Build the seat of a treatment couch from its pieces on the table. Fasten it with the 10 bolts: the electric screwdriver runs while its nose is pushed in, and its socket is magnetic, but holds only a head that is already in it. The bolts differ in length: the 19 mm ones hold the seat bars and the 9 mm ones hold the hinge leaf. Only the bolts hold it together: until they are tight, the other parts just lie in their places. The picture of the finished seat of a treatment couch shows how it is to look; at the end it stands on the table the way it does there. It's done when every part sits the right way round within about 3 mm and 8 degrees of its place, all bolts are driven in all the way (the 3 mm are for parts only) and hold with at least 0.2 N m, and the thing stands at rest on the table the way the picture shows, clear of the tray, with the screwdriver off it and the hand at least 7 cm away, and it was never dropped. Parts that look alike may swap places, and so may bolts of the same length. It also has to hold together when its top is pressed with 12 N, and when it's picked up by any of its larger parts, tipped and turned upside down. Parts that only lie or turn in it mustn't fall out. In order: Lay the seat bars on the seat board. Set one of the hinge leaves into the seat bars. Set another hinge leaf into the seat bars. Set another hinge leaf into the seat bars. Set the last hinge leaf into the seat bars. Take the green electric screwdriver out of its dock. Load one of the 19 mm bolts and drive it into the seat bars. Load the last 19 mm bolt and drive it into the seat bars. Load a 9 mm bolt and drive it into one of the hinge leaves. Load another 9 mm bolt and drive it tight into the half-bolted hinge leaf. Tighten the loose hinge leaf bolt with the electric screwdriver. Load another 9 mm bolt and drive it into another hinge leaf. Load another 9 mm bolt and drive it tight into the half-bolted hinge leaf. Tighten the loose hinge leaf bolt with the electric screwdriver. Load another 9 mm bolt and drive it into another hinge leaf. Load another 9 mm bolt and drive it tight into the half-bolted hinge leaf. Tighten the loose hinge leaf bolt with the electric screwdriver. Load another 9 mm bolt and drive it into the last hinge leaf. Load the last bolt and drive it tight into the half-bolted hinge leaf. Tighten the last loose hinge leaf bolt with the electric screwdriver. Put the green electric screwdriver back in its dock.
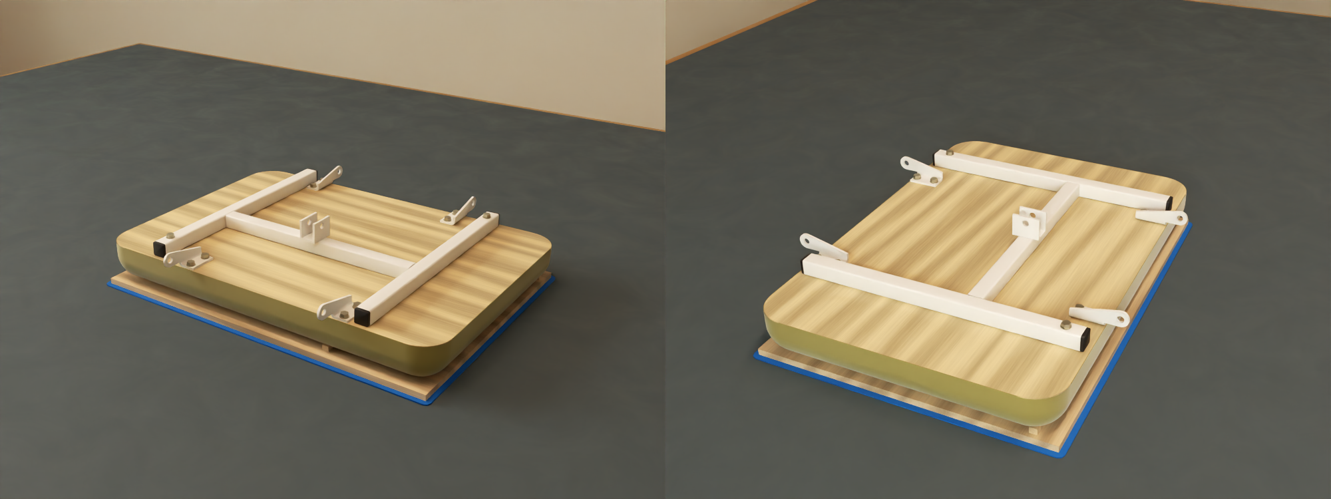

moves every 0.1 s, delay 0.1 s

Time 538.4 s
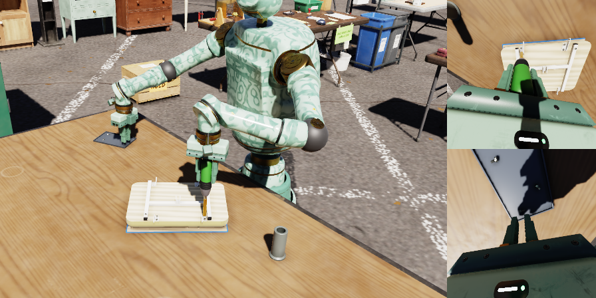C528 R414705650500600500549500587014e450649713 L499669522500600500403500523034e570627522

L500504500
L500504500
hold
L501503500
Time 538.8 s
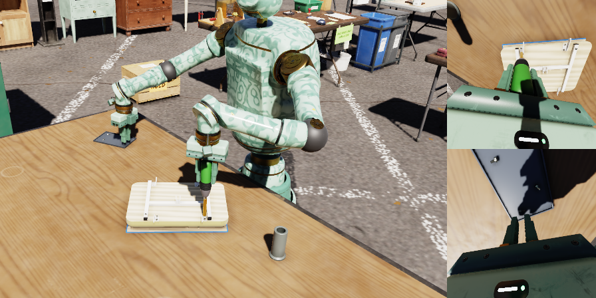C528 R414705650500600500549500587014e450649713 L499669522500600500403500523034e570627522

hold
L501503501
L500503501
hold
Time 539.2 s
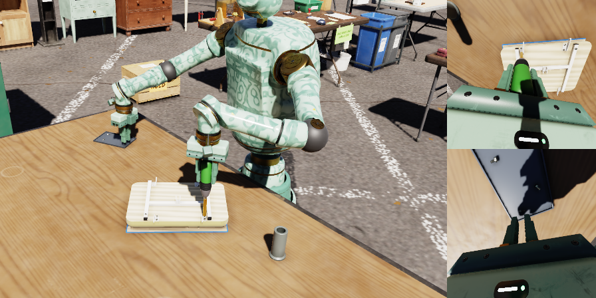C528 R414705650500600500549500587014e450649713 L499669522500600499403500523034e570627522

hold
L500503500
hold
hold
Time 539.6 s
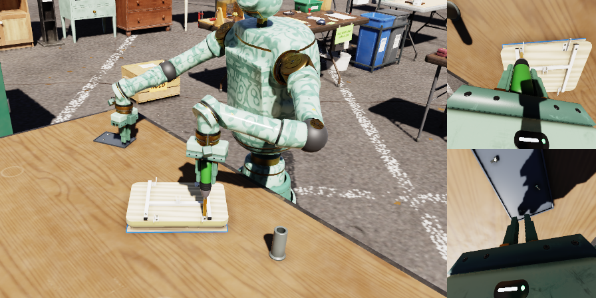C528 R414705650500600500549500587014e450649713 L499669522500600499403500523034e570627522

L501503500
hold
hold
L501503501
